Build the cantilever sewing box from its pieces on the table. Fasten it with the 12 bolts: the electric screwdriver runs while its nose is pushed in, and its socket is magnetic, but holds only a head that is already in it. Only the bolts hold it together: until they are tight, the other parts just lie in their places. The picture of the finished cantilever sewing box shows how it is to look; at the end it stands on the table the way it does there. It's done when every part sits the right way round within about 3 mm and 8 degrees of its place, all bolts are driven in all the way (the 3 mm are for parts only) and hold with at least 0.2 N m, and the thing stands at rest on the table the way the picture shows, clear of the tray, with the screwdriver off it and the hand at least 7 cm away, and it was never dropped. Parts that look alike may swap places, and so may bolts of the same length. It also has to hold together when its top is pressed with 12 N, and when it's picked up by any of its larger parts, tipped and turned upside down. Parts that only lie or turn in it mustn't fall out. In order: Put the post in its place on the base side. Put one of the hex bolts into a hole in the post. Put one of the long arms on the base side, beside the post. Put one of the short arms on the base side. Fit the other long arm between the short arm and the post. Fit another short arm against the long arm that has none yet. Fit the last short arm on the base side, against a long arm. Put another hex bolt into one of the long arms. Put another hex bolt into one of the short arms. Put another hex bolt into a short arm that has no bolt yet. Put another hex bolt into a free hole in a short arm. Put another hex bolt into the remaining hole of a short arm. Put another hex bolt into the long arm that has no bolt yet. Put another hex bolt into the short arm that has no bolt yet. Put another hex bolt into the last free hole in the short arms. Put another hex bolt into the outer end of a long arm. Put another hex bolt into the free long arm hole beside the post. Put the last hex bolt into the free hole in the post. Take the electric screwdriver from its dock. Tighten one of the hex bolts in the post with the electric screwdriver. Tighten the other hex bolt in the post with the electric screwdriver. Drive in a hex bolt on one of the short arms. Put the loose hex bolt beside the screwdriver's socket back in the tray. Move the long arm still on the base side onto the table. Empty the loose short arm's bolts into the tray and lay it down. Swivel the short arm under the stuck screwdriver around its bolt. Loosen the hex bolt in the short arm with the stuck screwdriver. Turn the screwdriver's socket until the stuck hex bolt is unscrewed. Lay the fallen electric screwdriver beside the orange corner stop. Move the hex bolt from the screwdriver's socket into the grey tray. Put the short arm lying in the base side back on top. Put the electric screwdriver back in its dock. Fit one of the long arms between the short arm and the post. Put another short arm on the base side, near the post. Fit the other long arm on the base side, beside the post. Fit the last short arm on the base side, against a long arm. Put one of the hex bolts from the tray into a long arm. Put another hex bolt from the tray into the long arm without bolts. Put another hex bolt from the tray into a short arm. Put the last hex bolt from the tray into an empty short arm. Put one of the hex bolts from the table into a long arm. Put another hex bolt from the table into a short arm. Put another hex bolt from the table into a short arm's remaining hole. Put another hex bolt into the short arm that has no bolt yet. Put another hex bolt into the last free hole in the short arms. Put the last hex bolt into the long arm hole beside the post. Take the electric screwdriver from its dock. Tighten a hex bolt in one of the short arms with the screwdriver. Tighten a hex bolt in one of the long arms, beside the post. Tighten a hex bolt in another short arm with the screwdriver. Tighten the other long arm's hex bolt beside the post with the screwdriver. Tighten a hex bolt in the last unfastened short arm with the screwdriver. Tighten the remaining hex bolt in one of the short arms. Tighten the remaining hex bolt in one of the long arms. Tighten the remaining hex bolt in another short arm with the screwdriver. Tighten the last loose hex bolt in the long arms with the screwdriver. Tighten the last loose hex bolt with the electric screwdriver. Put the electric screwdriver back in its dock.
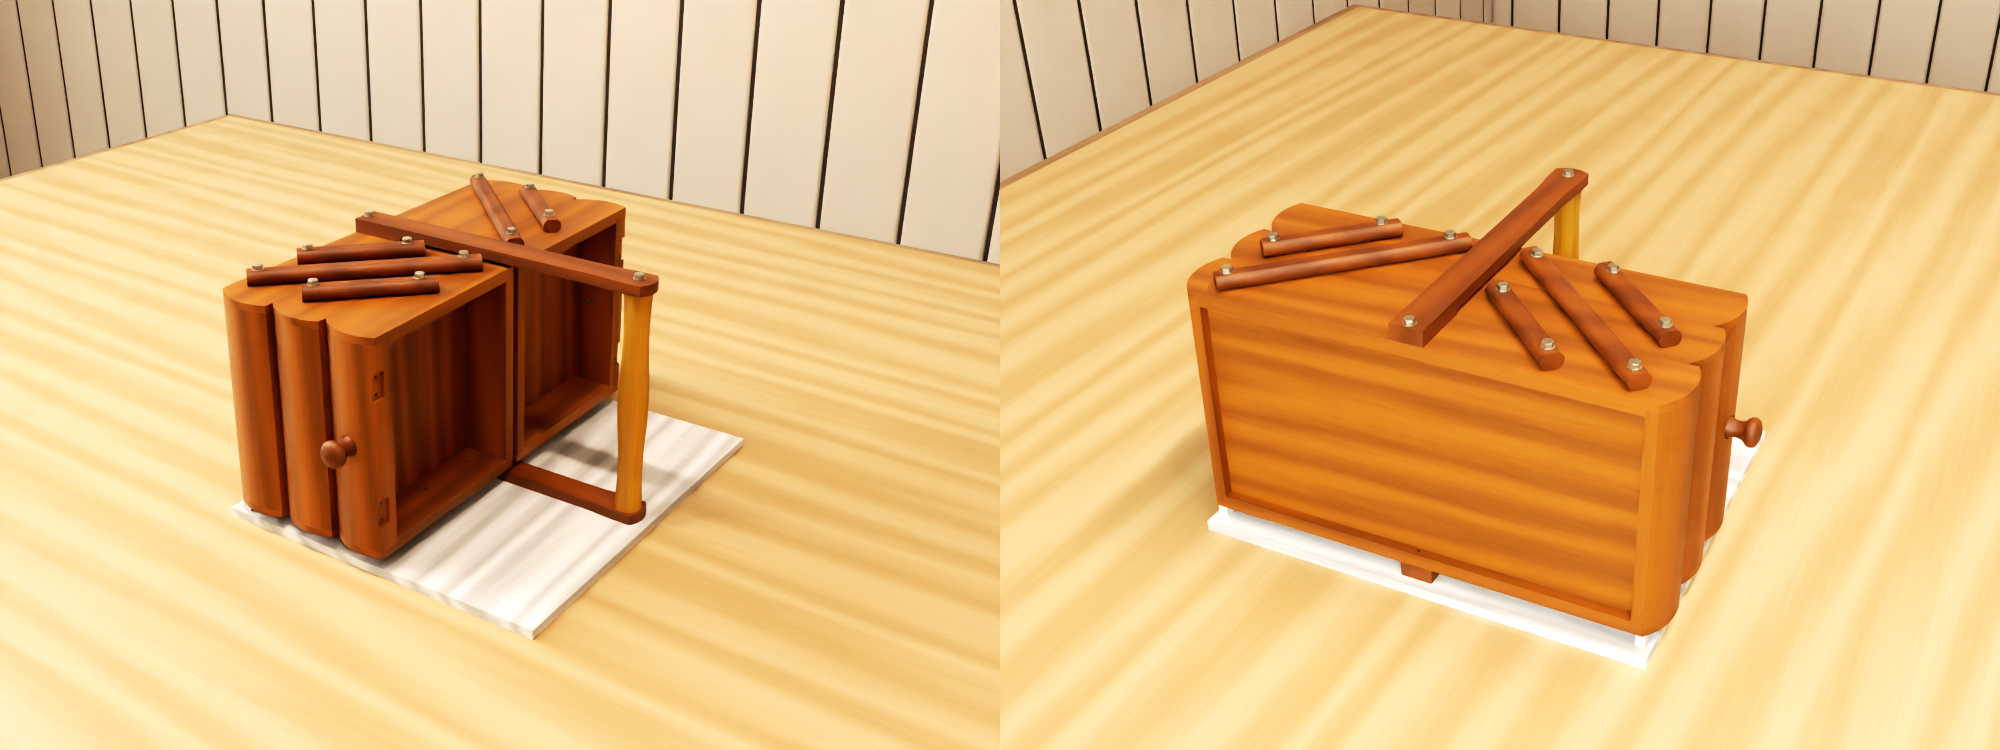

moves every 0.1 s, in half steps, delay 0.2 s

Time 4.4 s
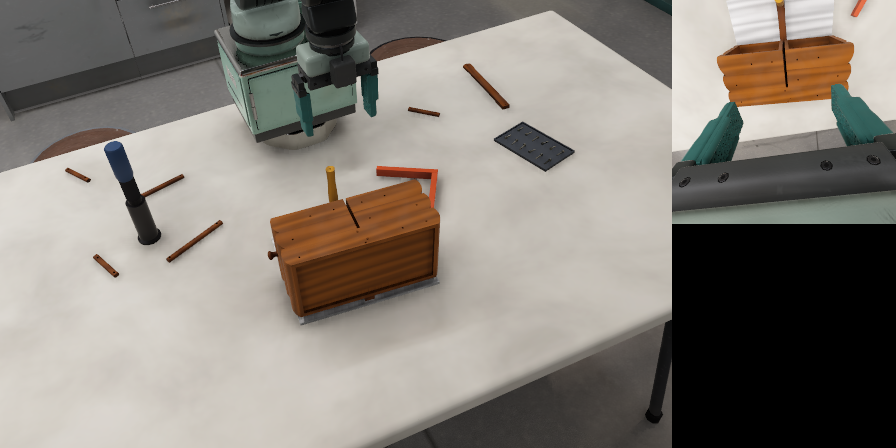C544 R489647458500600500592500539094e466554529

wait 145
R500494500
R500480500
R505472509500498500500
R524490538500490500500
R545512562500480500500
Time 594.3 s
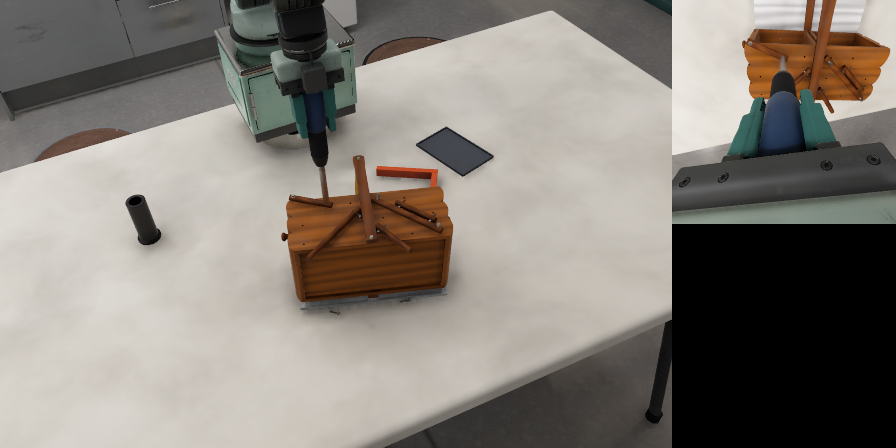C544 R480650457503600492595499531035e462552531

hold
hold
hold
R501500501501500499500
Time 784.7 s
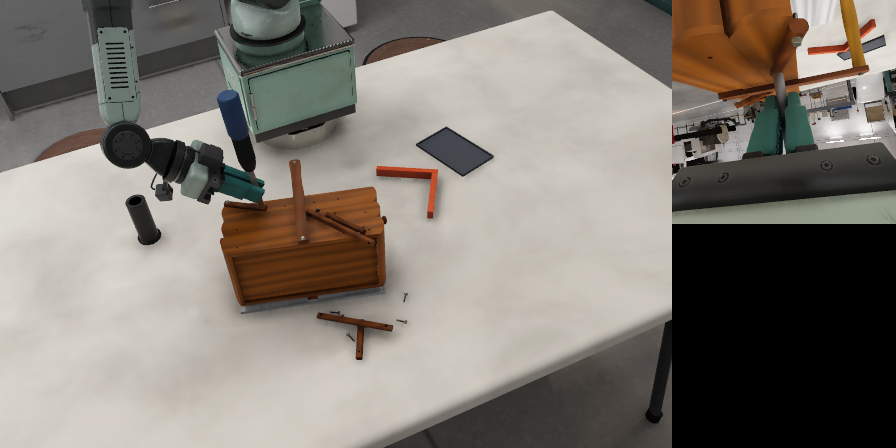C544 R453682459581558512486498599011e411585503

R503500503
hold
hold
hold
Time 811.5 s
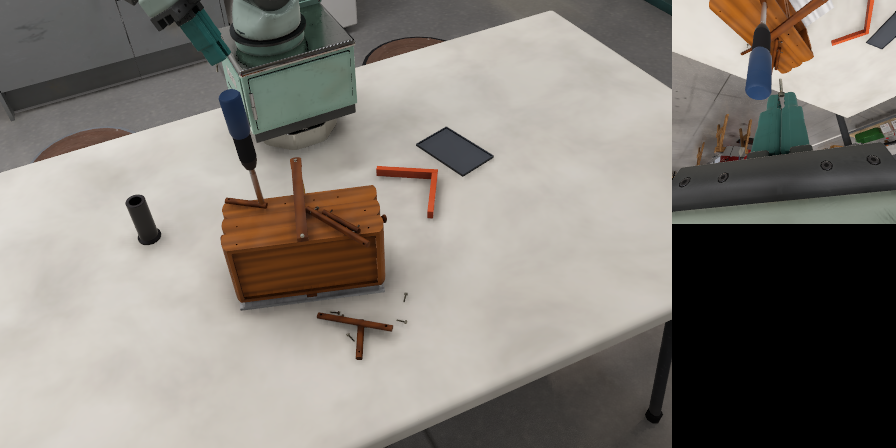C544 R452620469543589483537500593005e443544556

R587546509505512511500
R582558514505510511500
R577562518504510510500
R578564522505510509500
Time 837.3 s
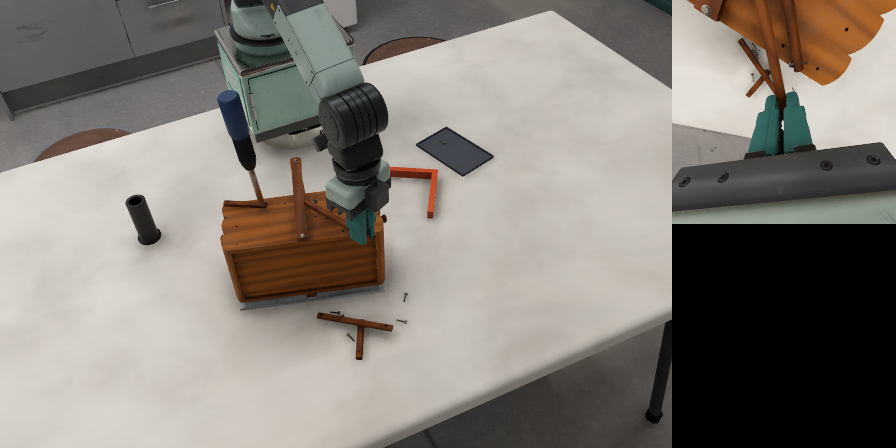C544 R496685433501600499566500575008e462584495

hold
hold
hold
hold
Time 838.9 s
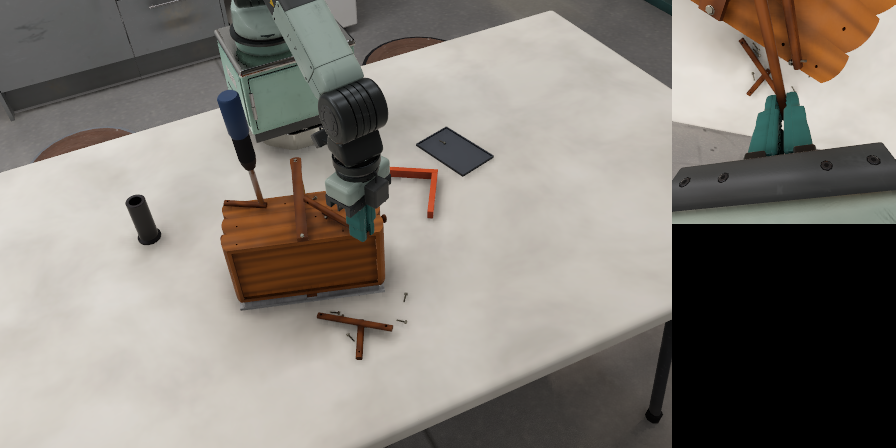C544 R496683433501600499566500575008e462583495

hold
hold
hold
hold
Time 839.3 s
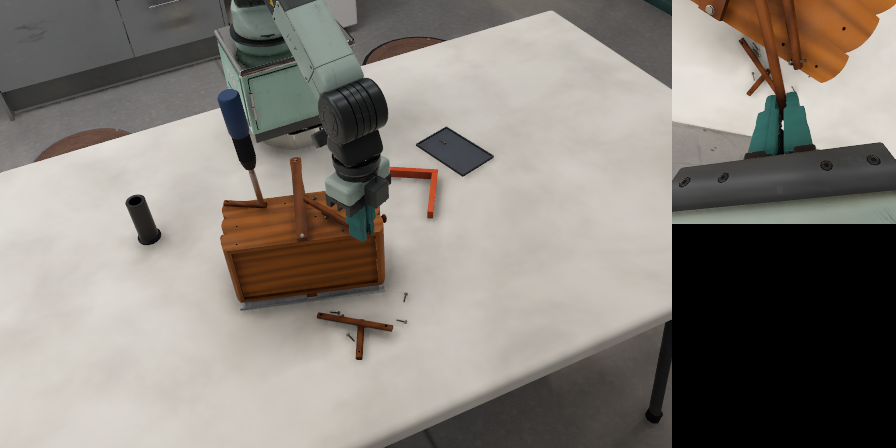C544 R496683433501600499566500575008e462583495

hold
hold
hold
hold
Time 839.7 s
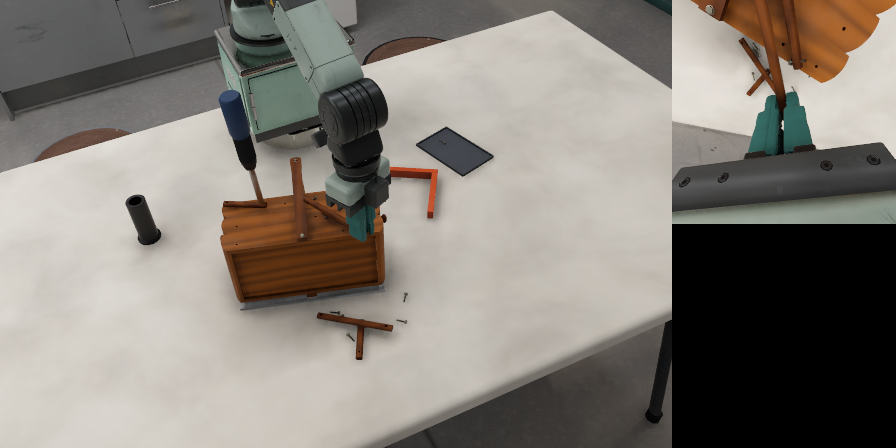C544 R496683433501600499566500575008e462583495

hold
hold
hold
hold
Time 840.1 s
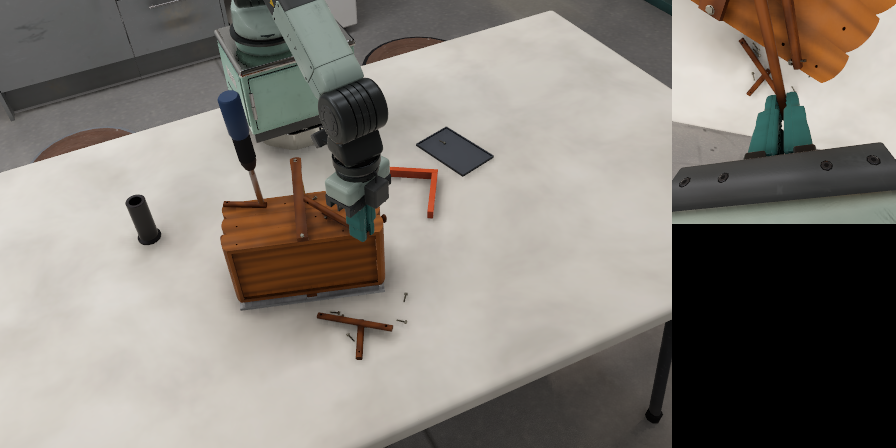C544 R496683433501600499566500575008e462583495

hold
hold
hold
hold
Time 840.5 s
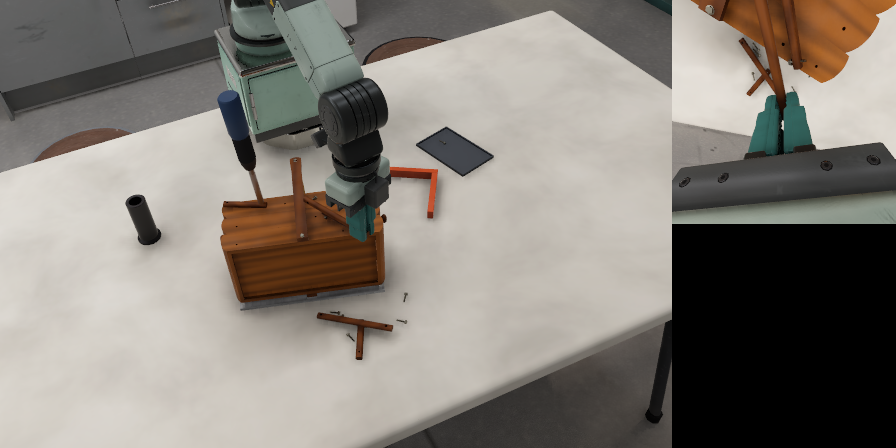C544 R496683433501600499566500575008e462583495

hold
hold
hold
hold
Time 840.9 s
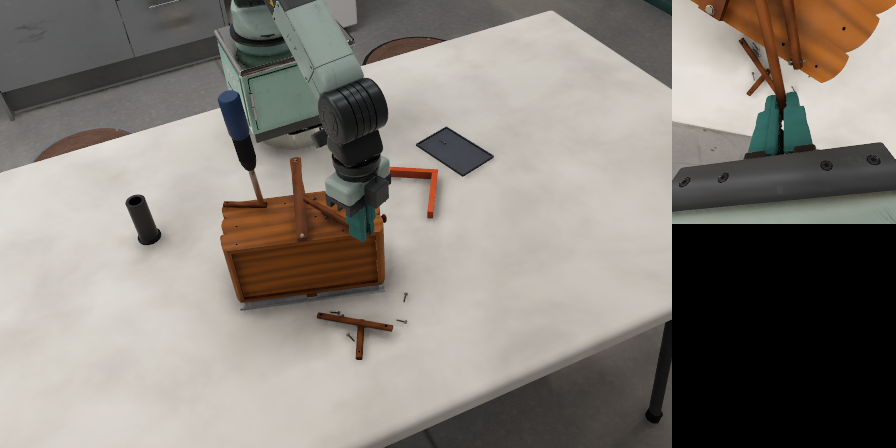C544 R496683433501600499566500575008e462583495

hold
R507490504
R519480512499496501500
R544482527498492504500
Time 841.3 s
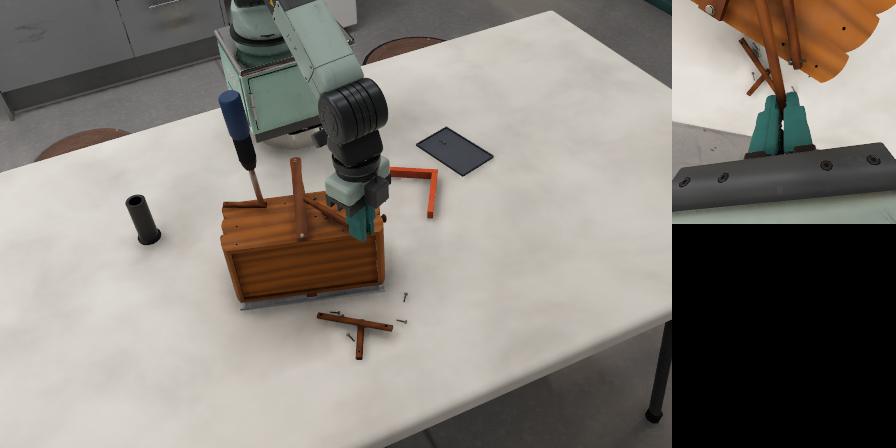C544 R496683433501600500566500575008e462583495

R569490542497490506500
R585496552494488505500
R586498554493488504500
R589502554493486504500
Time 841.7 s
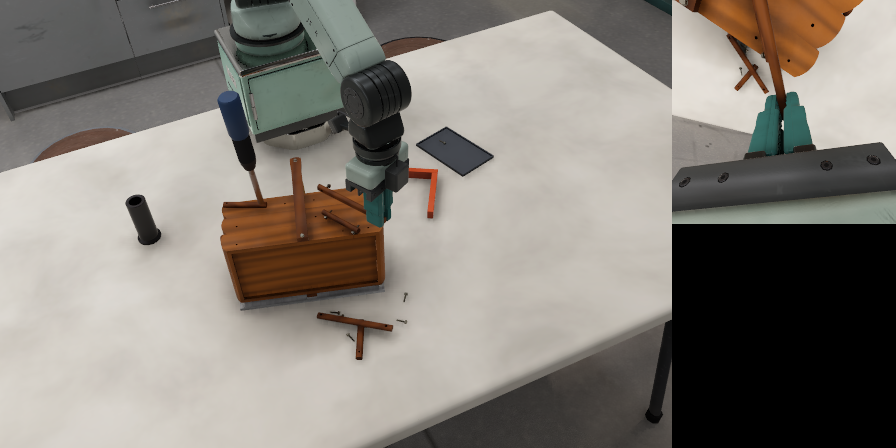C544 R507680440498600497562504579008e470579500

R587506552494486505500
R585518552496488504500
R583530554494488503500
R579542549493488504500
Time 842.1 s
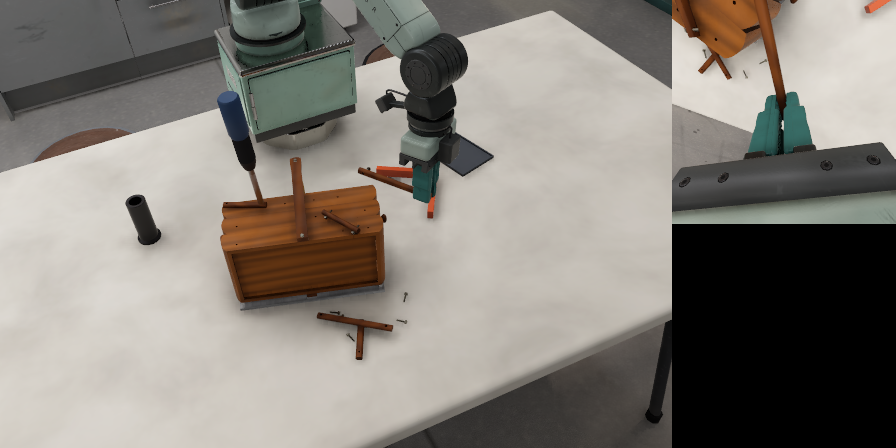C544 R527681452495600492553510584008e483578506

R578552548493488504500
R574558544494488503500
R576562544494488503500
R574560541493490501500
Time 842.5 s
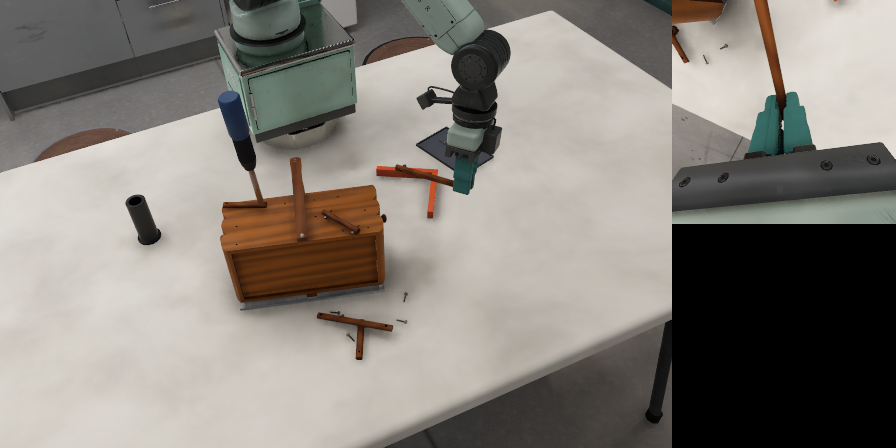C544 R542689462493599487546515588008e494582509

R575562542493490501500
R578562545494490503500
R574560544494490503500e559560522
R571560543493488501500
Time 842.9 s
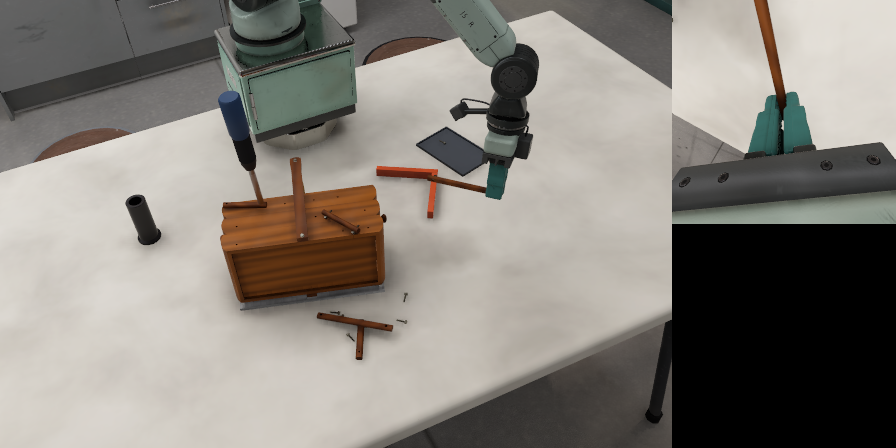C544 R560705473492598481537520591008e512596514

R565558540494490500500
R549552529496494501500
R532550519497496500500
R514538509499496499500
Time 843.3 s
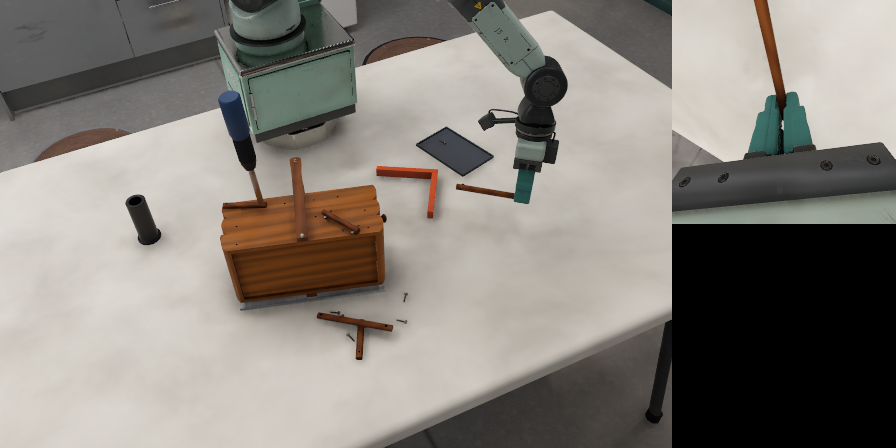C544 R575718482492597477530524592008e523610520

R504530504500498500500
R500516500
R500506500
hold
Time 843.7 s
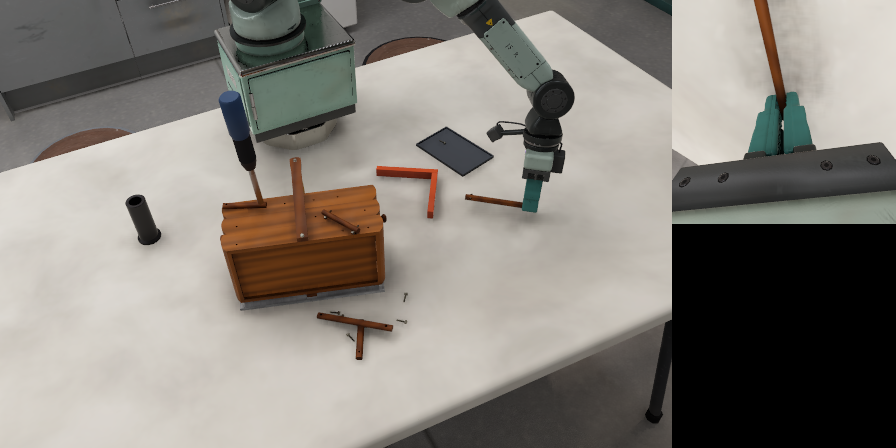C544 R578726484493597476529525592008e525615521

hold
hold
hold
R500502500
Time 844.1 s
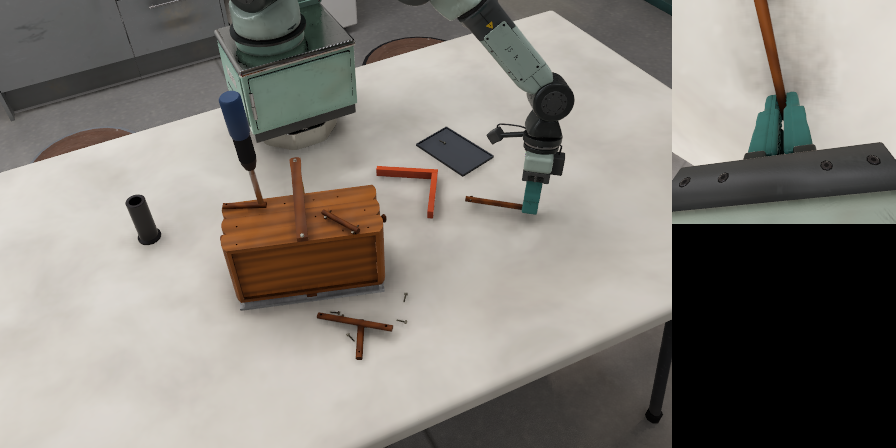C544 R578726484493597476529525592008e525615521

R500506500
R500508500
R500508500
R500508500
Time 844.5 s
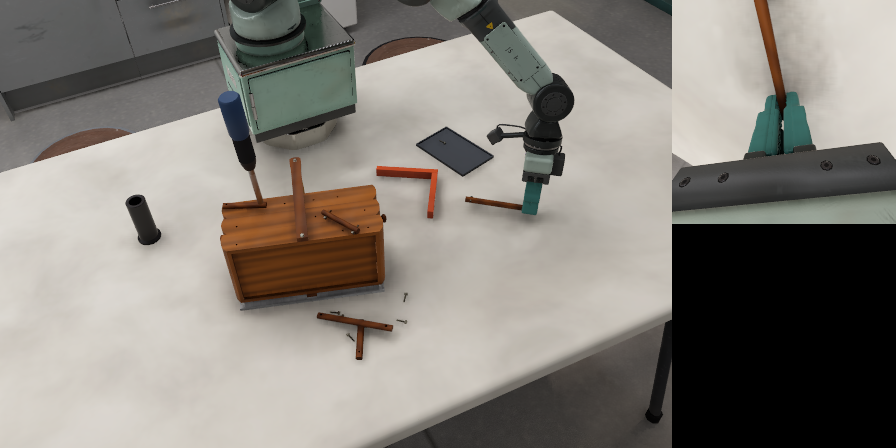C544 R578727484493597476529525592008e525616521

R500508500
R500508500
R500508500
R500508500
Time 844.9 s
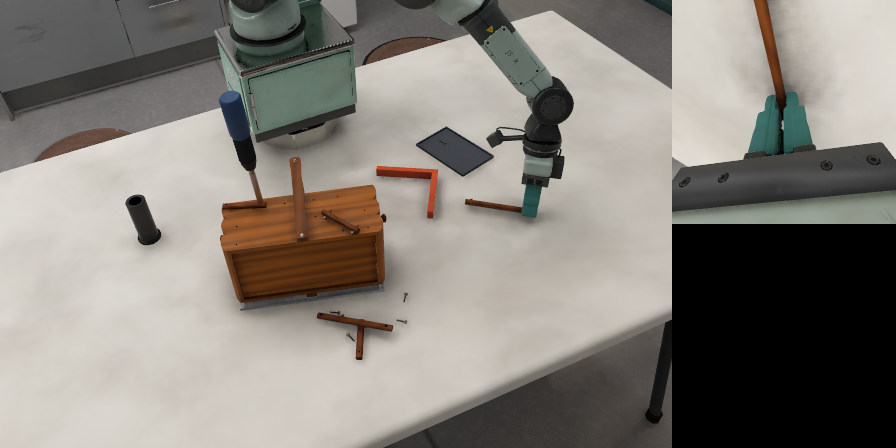C544 R578728484493597476529525592008e526617521

R500508500
R500500500
hold
hold
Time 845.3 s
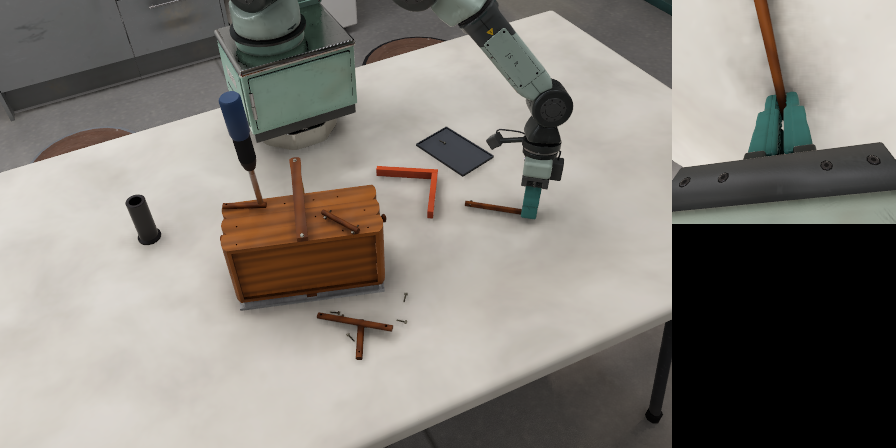C544 R578729484493597476529525592008e526618521

hold
hold
R500500500500500500518
hold
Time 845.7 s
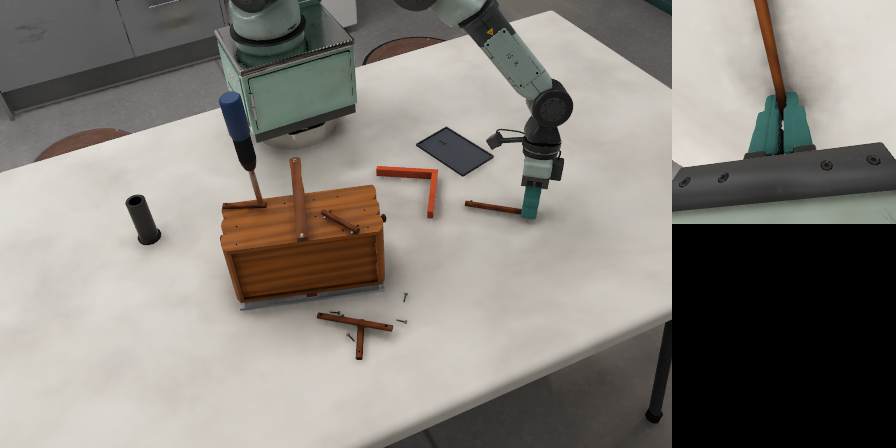C544 R578729484493597476529525592008e526618521

hold
hold
hold
R501494504
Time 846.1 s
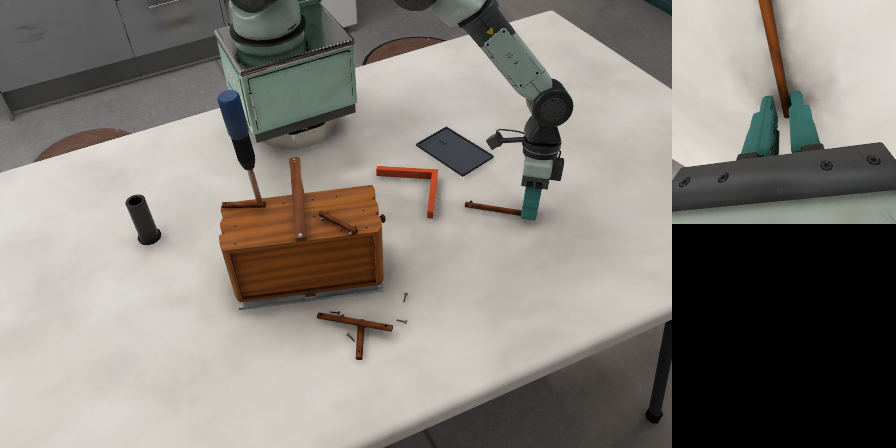C544 R578728483493597475529526592025e526618521

R501478504
R500460500
R499454499
R500452500
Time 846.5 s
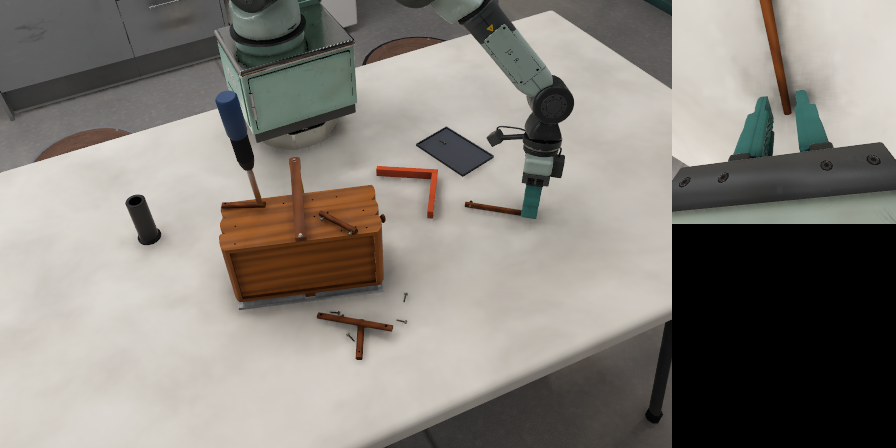C544 R578725484493597476529525592026e525614521

R500450500
R500458500
R500470500
R501484501
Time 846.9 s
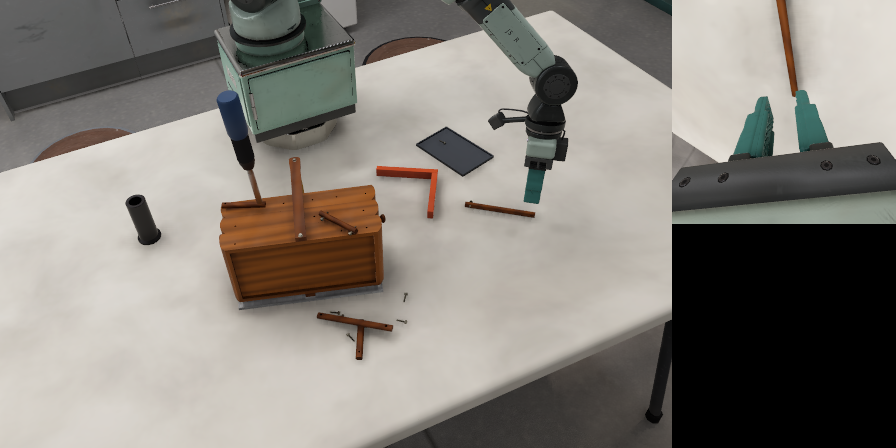C544 R578715484493597476529525592026e523606522

hold
R500498500
hold
R500500500e508498514
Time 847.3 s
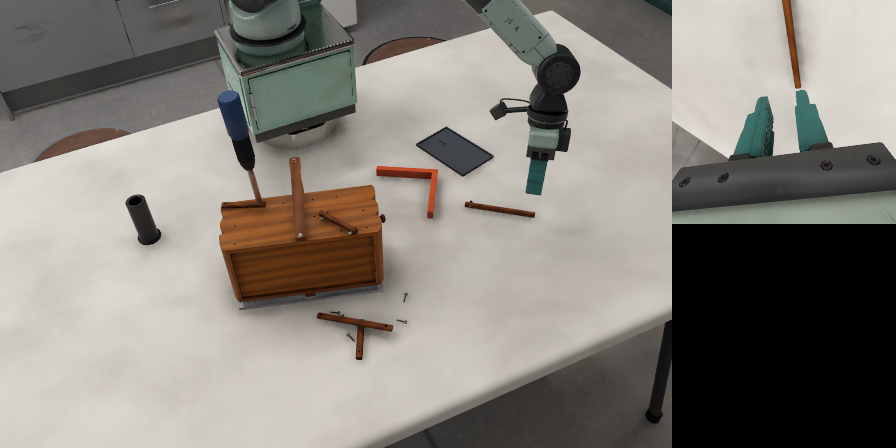C544 R578712484493597476529525592026e522605522

hold
hold
hold
hold
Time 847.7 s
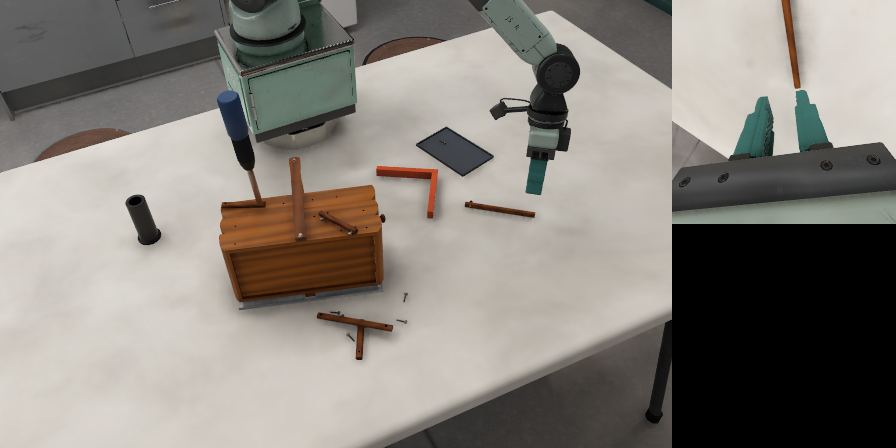C544 R578712484493597476529525592026e523604524

hold
hold
hold
hold
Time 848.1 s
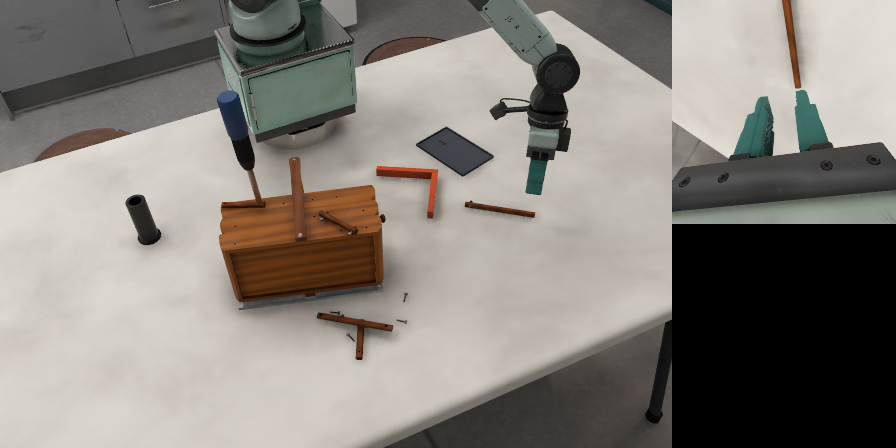C544 R578712484493597476529525592026e523604523

hold
hold
hold
hold
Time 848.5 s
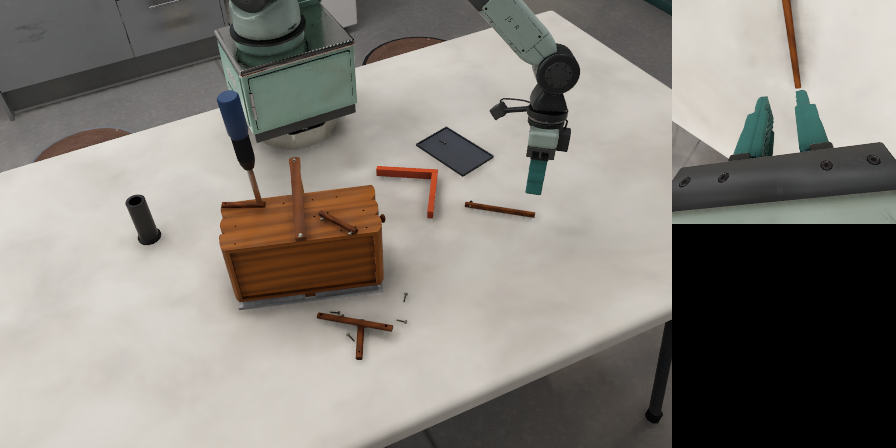C544 R578712484493597476529525592026e523604523

hold
hold
hold
hold
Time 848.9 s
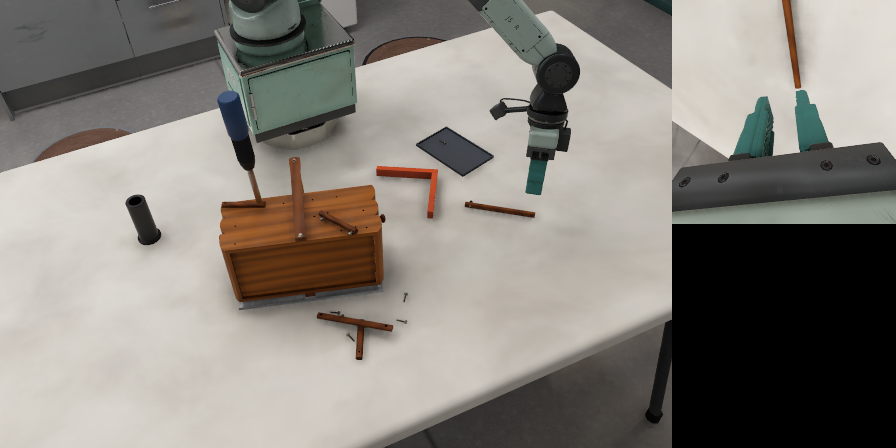C544 R578712484493597476529525592026e523604523

hold
hold
hold
hold
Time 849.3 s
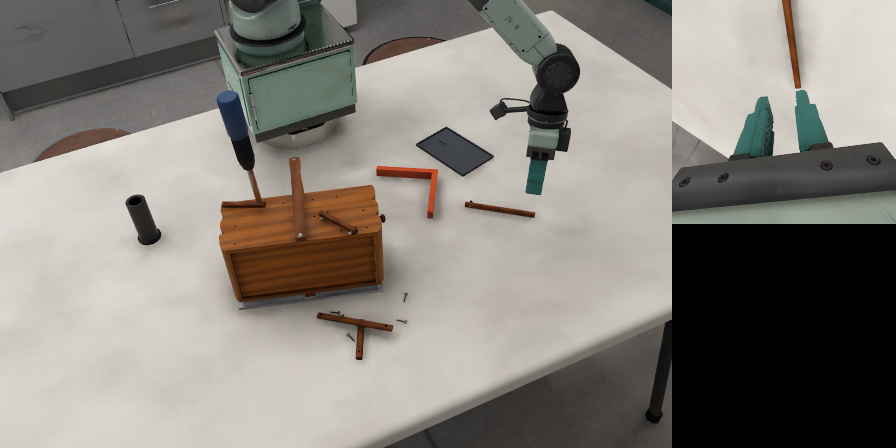C544 R578712484493597476529525592026e523604523

hold
hold
hold
hold
